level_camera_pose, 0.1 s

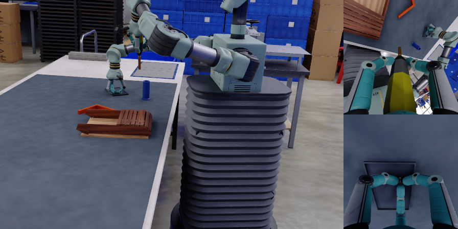R -299 650 2184, 0 100 -1, -100 0 3, 12, tips 0 -14 132, 12 7 132, -12 7 132. L -129 295 1724, -1 86 50, -82 -29 49, 28, tips 0 21 145, 20 -12 145, -18 -11 145. Base. Camera 652, 2 33 94, 100 -5 0
R425662796500600499400500503012t500500500i500500500m500500500 L468574681499586550418471549028t500500500i500500500m500500500 B500500500

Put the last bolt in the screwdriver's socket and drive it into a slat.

R425663796500600500400500503000t500507496i491495494m510494494 L468574681499586550418471549012t502482491i468517477m525508486
